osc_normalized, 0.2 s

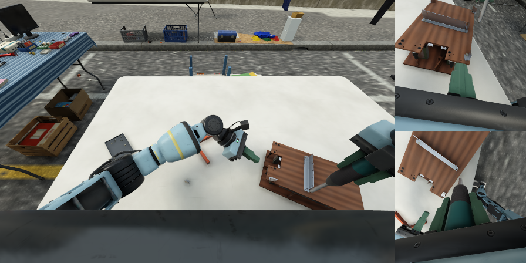R 289 -370 287, 1 -2 -100, -93 -37 0, 32. L 399 -214 139, -36 -81 -47, -91 41 0, 0. Base. Camera 156 0 609, 62 0 -78, 0 -100 0

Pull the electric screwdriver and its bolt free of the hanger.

[-0.113, -0.166, -0.032, -0.009, 0.010, -0.382, 0.99, 0.000, 0.000, 0.000, 0.000, 0.000, 0.000, 1.00, 0.000, 0.000, 0.000]
